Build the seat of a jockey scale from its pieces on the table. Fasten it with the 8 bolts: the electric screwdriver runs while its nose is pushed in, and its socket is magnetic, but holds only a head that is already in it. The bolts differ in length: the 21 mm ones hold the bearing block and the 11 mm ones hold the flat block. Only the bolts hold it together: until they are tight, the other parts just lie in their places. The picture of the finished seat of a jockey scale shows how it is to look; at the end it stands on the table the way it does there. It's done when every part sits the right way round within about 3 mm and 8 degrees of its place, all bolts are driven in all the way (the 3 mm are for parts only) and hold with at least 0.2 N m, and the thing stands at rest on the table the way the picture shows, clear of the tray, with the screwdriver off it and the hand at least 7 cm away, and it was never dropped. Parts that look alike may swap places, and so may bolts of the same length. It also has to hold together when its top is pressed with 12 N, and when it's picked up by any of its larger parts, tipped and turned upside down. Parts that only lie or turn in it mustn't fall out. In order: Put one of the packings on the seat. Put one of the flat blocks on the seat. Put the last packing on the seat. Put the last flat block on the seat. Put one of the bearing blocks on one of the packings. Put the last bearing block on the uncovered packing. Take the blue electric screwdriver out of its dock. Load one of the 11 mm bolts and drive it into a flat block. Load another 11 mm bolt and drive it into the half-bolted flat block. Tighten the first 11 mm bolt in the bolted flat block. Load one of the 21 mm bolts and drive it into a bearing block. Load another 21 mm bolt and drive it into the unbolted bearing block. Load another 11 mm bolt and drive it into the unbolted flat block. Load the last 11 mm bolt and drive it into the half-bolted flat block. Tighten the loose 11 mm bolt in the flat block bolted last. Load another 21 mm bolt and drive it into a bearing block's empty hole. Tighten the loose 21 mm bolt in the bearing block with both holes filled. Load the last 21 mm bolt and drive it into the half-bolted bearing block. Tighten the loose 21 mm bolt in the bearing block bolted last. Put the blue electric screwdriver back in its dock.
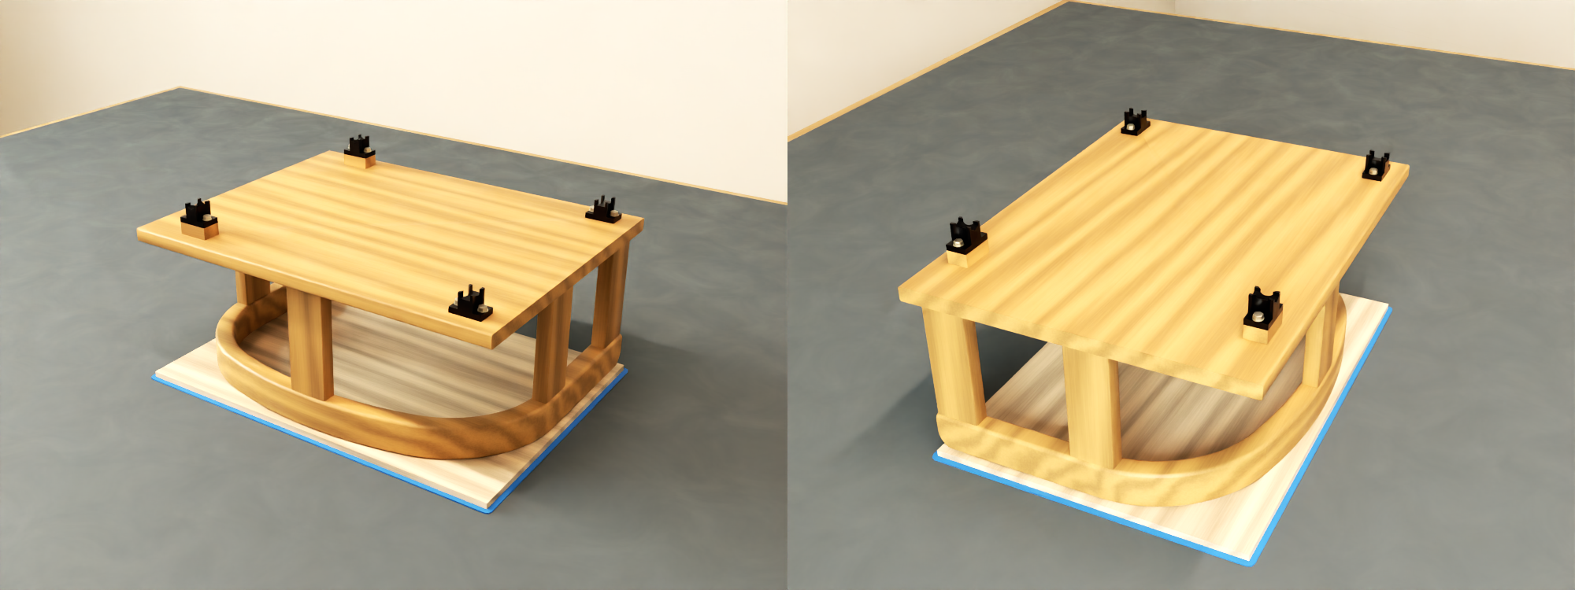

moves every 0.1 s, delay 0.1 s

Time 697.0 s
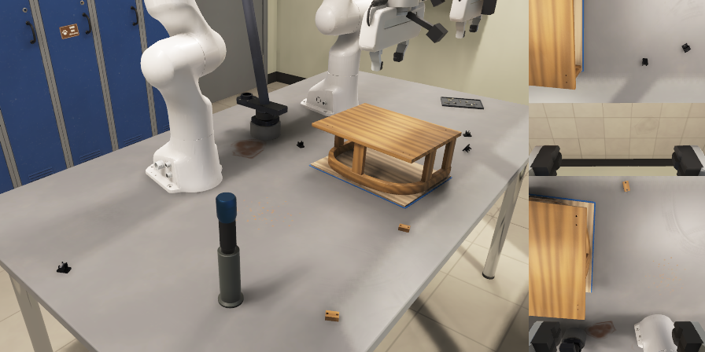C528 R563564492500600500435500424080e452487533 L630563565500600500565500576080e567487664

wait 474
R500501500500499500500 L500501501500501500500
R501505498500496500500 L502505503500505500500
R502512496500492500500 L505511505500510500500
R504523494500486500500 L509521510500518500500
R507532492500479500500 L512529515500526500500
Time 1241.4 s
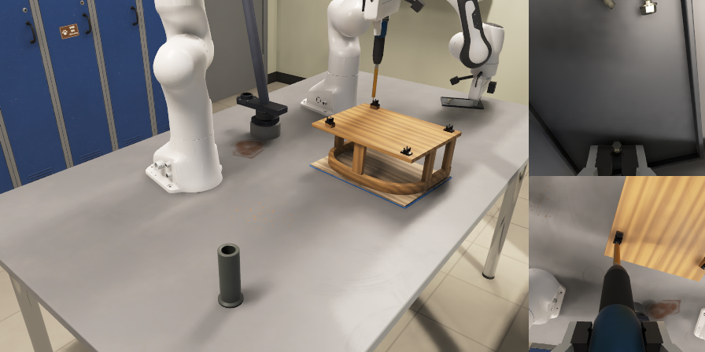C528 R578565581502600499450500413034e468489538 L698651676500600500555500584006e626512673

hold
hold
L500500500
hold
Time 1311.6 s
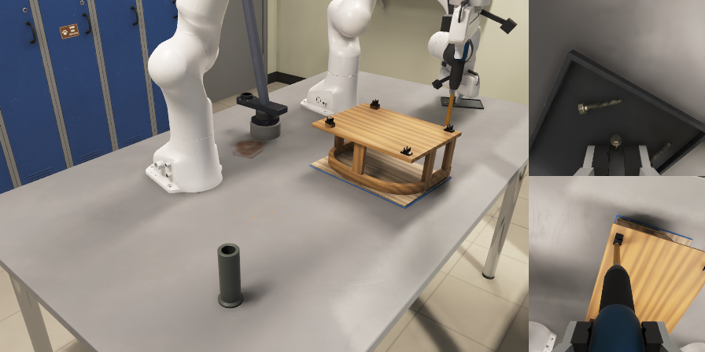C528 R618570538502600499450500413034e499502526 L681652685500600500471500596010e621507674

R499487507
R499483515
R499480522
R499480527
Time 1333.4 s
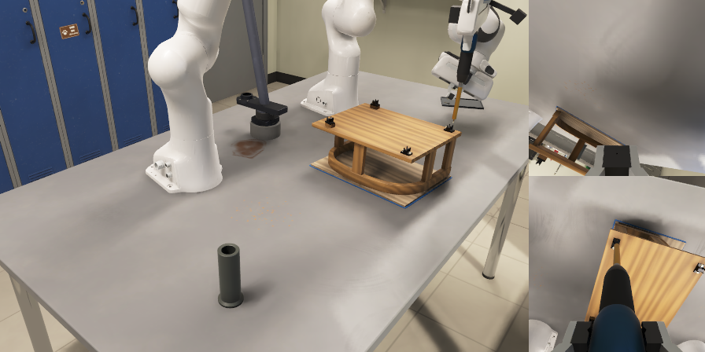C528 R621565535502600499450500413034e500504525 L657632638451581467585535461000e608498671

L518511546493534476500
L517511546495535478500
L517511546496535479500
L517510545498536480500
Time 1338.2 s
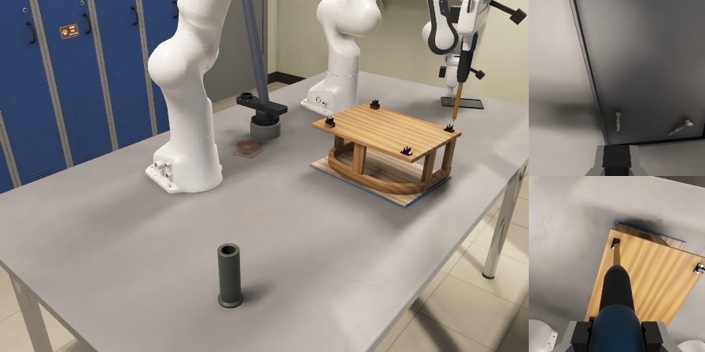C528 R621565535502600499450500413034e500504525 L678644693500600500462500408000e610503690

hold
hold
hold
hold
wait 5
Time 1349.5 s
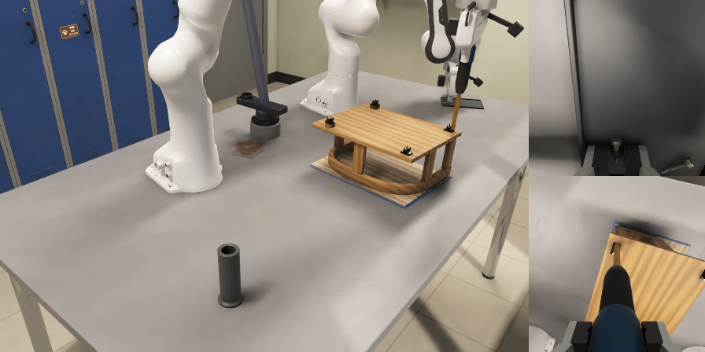C528 R621572535502600498450500413034e501504525 L677652690500600500480500402010e617507689

hold
R500504500
hold
hold
hold
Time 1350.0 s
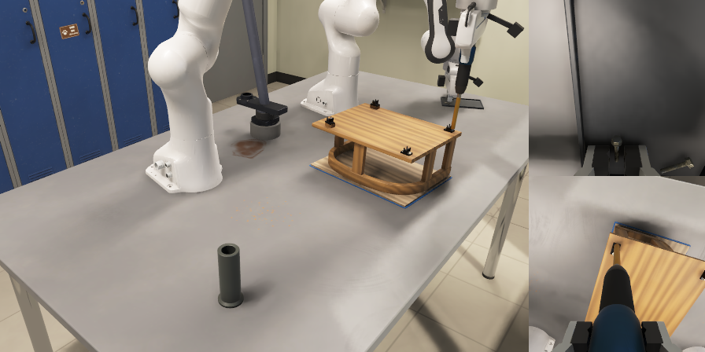C528 R621572535502600498450500413034e501504525 L677652690500600500480500402010e617507689

hold
hold
hold
R500504500
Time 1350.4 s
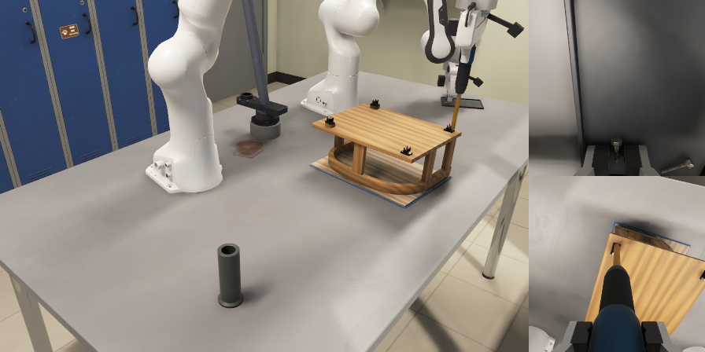C528 R621572535502600498450500413034e501504525 L677652690500600500480500402010e617507689

hold
hold
hold
R500504500
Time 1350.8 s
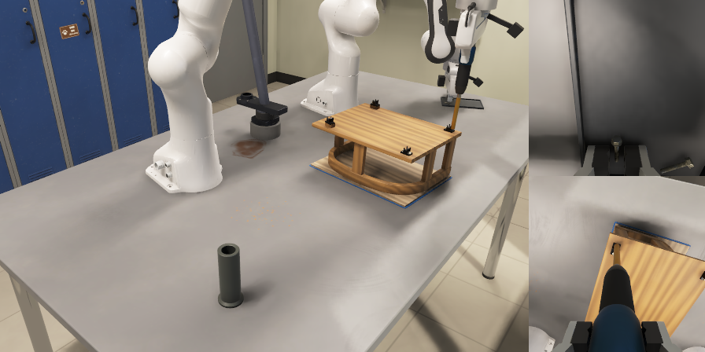C528 R621572535502600498450500413034e501504525 L677652690500600500480500402010e617507689

hold
hold
hold
hold
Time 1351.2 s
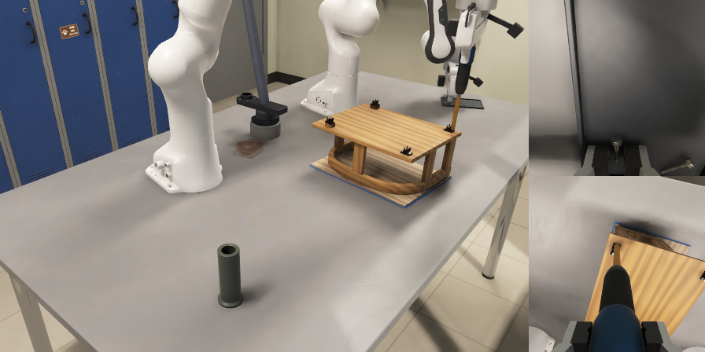C528 R621572535502600498450500413034e501504525 L677652690500600500480500402010e617507689

R500504500
hold
hold
hold
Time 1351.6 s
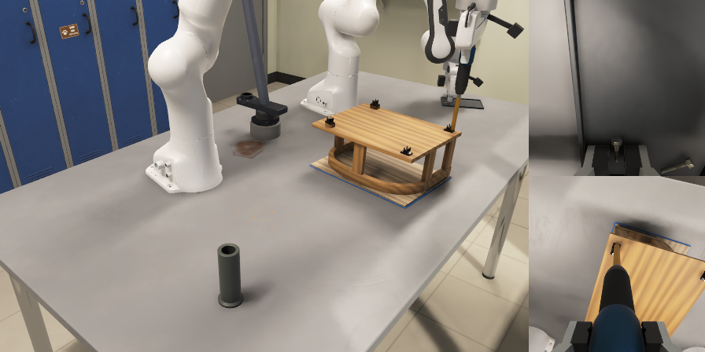C528 R621572535502600498450500413034e501504525 L677652690500600500480500402010e617507689

hold
R500504500
hold
hold
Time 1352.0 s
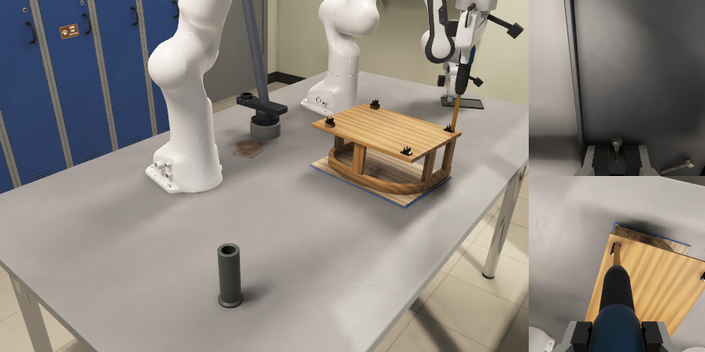C528 R621572535502600498450500413034e501504525 L677652690500600500480500402010e617507689

hold
hold
hold
hold
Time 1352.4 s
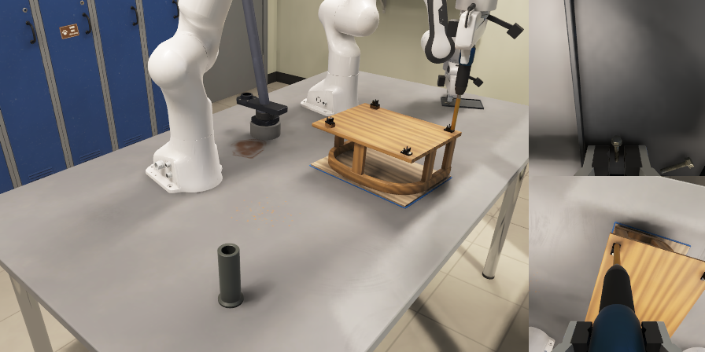C528 R621572535502600498450500413034e501504525 L677652690500600500480500402010e617507689

hold
hold
hold
hold
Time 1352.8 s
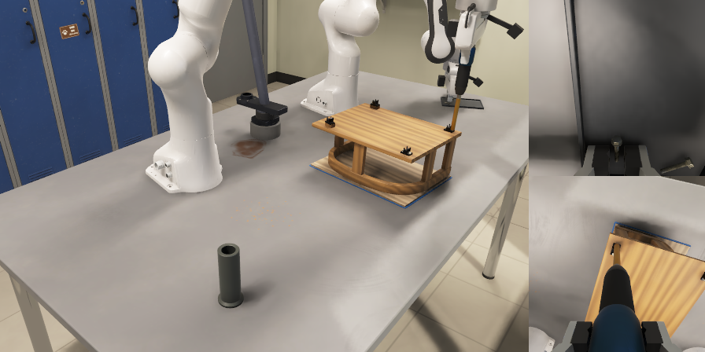C528 R621572535502600498450500413034e501504525 L677652690500600500480500402010e617507689

hold
R500504500 L500499500
R500505500
hold
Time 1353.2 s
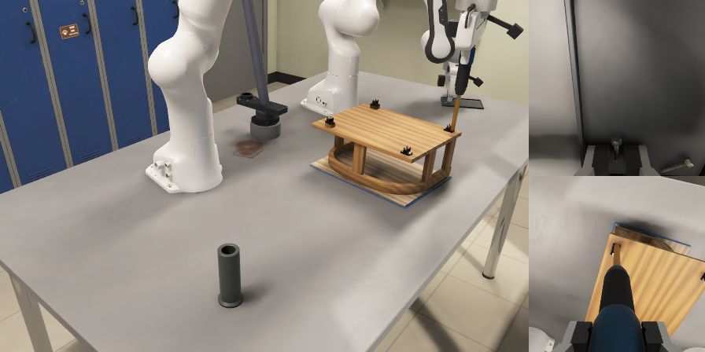C528 R621573535502600498450500413034e501504525 L677651690500600500480500402010e616507689

hold
hold
hold
R500504500
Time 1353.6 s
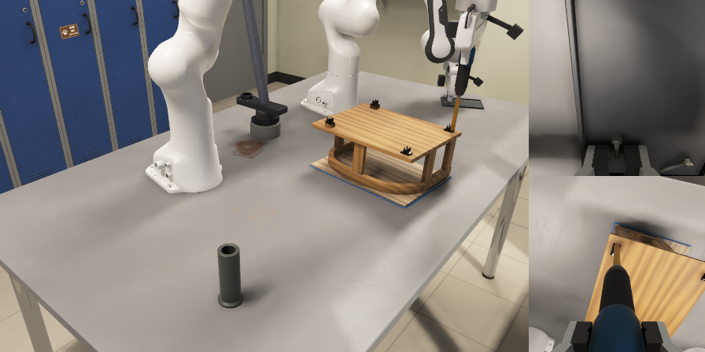C528 R621573535502600498450500413034e501505525 L677651690500600500480500402010e616507689

hold
hold
R500505500
hold
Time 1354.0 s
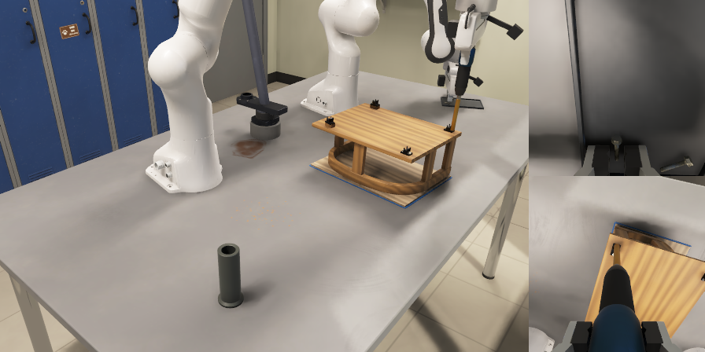C528 R621573535502600498450500413034e501505525 L677651690500600500480500402010e616507689

hold
hold
hold
hold
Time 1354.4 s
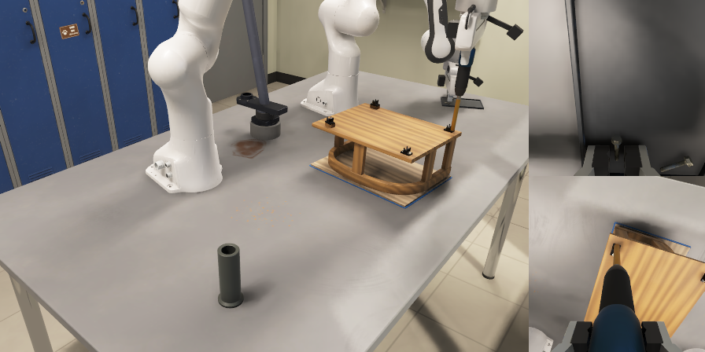C528 R621573535502600498451500413034e501505525 L677651690500600500480500402010e616507689

R500505500
hold
hold
hold
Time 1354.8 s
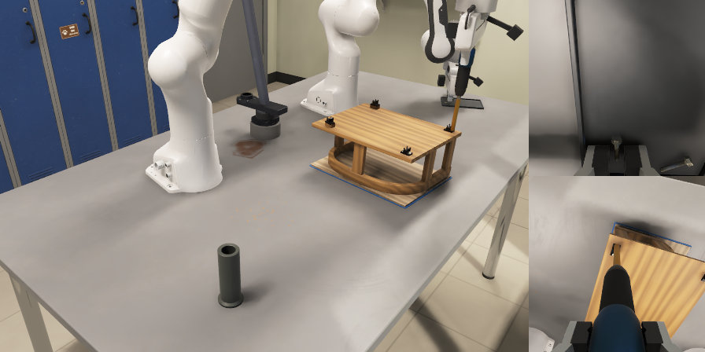C528 R621573535502600498450500413034e501505525 L677651690500600500480500402010e616507689

hold
hold
hold
hold
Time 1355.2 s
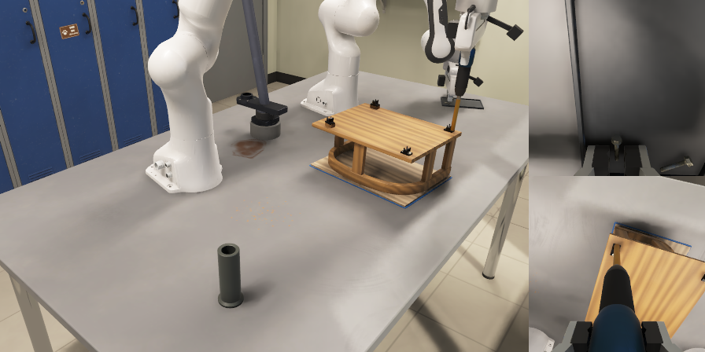C528 R621573535502600498450500413034e501505525 L677651690500600500480500402010e616507689

hold
hold
hold
hold
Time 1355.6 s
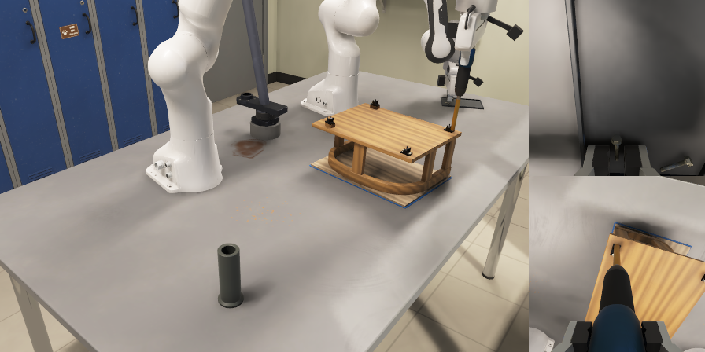C528 R621573535502600498450500413034e501505525 L677651690500600500480500402010e616507689

hold
hold
hold
hold
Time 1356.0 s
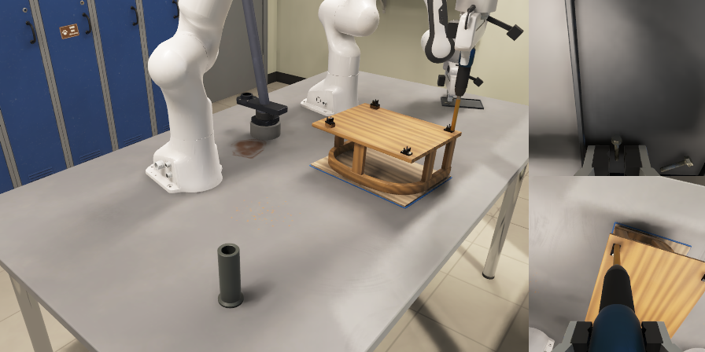C528 R621573535502600498450500413034e501505525 L677651690500600500480500402010e616507689

hold
hold
hold
hold
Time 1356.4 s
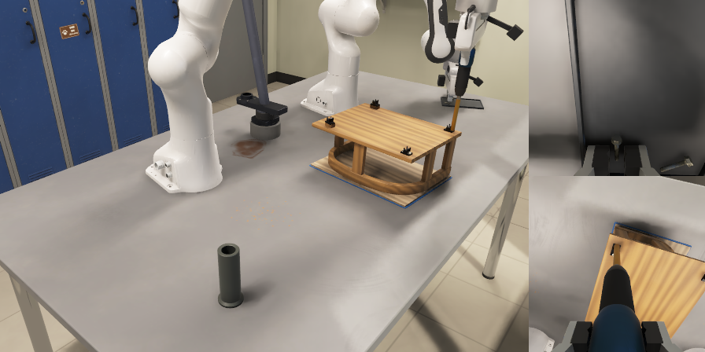C528 R621573535502600498450500413034e501505525 L677651690500600500480500402010e616507689

hold
hold
hold
hold
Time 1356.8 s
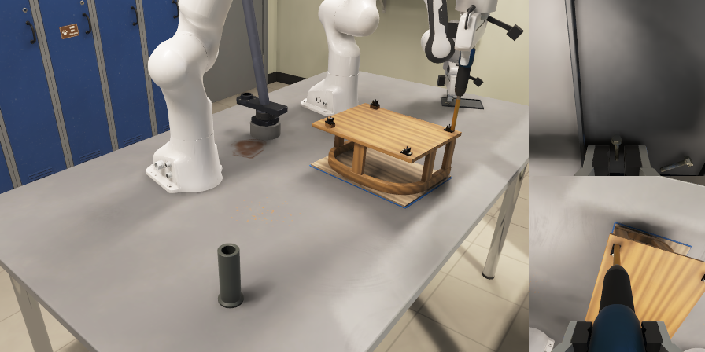C528 R621573535502600498450500413034e501505525 L677651690500600500480500402010e616507689

hold
hold
hold
hold
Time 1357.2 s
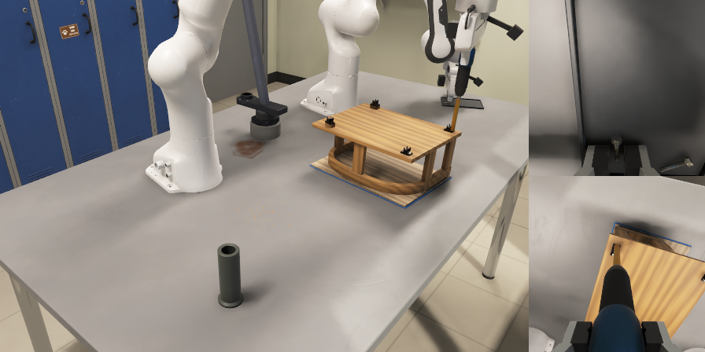C528 R621573535502600498450500413034e501505525 L677651690500600500480500402010e616507689

hold
hold
hold
hold
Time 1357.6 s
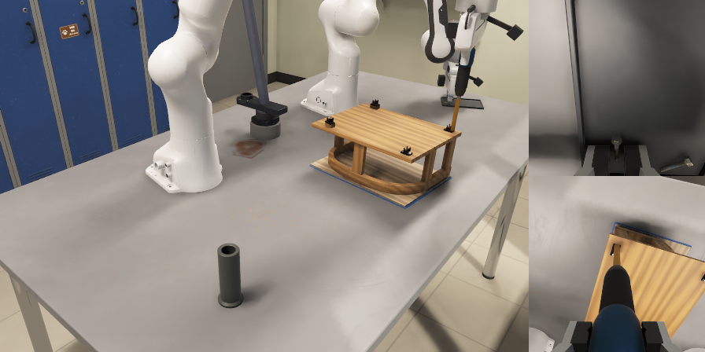C528 R621573535502600498450500413034e501505525 L677651690500600500480500402010e616507689

hold
hold
hold
hold
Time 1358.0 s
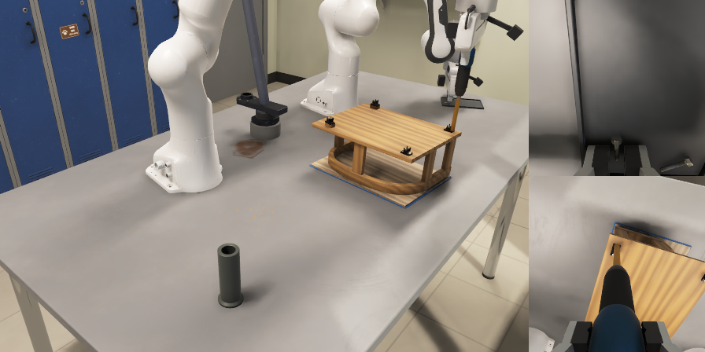C528 R621573535502600498450500413034e501505525 L677651690500600500480500402010e616507689

hold
R500504500
R500502500
R500500499
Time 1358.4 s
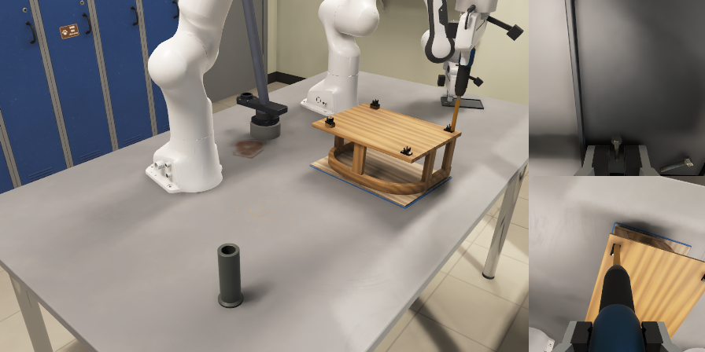C528 R621573535502600498450500413034e501505525 L677651690500600500480500402010e616507689

R501497499
R501495499
R501490499
R500485500
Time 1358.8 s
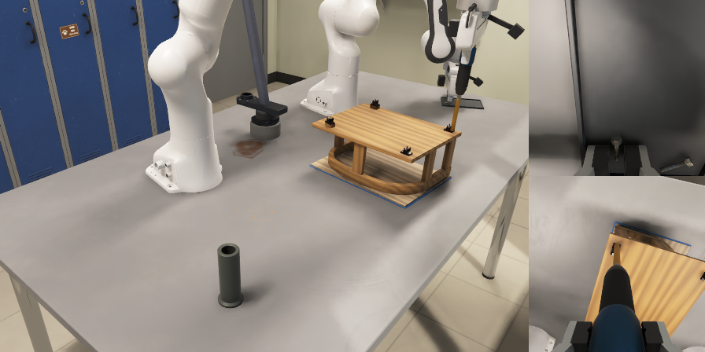C528 R621572535502600499450500413034e502505525 L677651690500600500480500402010e616507689

R498485503
R495491507
R492495509
R491498510
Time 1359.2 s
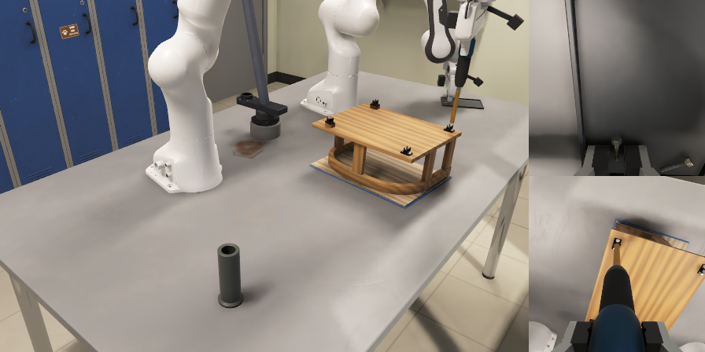C528 R620567536502600499450500413034e500504525 L677651690500600500480500402010e616507689

R493504507
R497507502
R500508499
R501506498
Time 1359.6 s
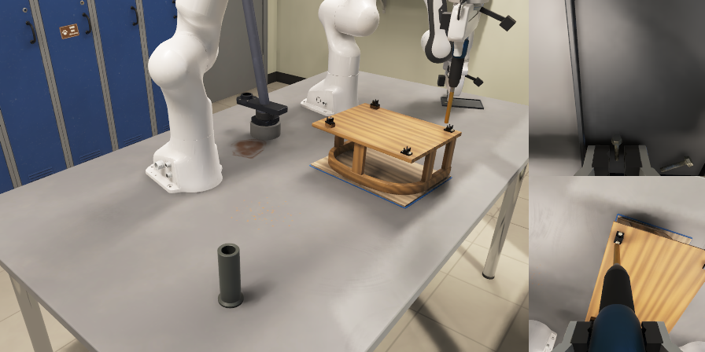C528 R618569539502600499450500413034e498502526 L677651690500600500480500402010e616507689

hold
R501501499
hold
R500501500
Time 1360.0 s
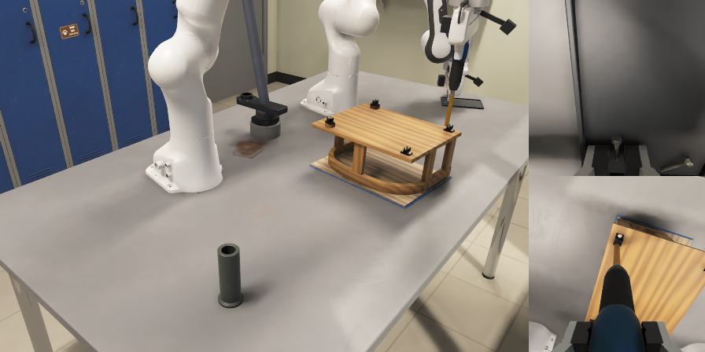C528 R618571538502600499450500413034e499502526 L677651690500600500480500402010e616507689

R500501500
hold
hold
hold
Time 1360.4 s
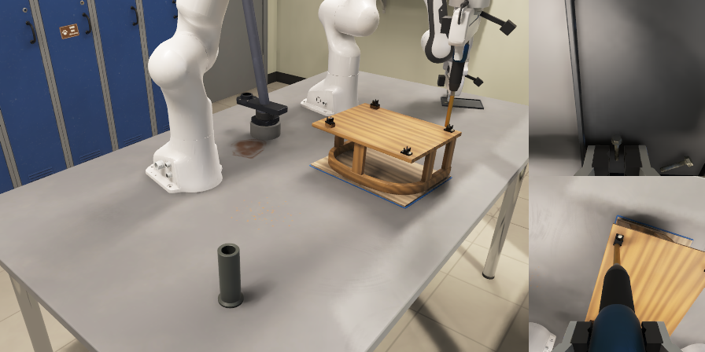C528 R618571538502600499450500413034e499502526 L677651690500600500480500402010e616507689

hold
hold
hold
hold
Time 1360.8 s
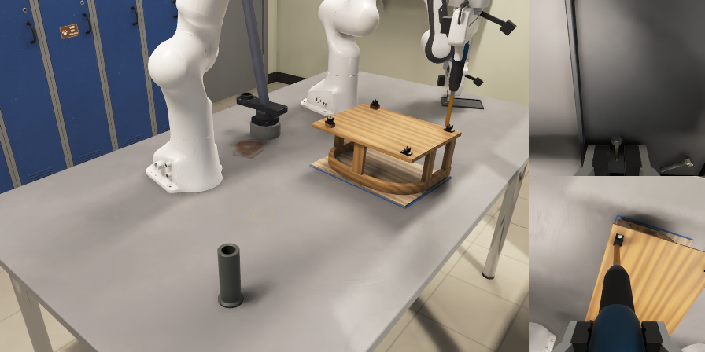C528 R618571538502600499450500413034e499502526 L677651690500600500480500402010e616507689

hold
R500501499
hold
R500501498
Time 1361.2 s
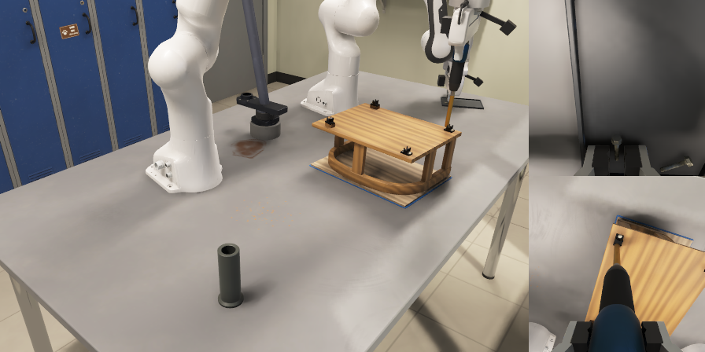C528 R618571538502600499450500413034e499502526 L677651690500600500480500402010e616507689

hold
R500501500
R500501501
hold
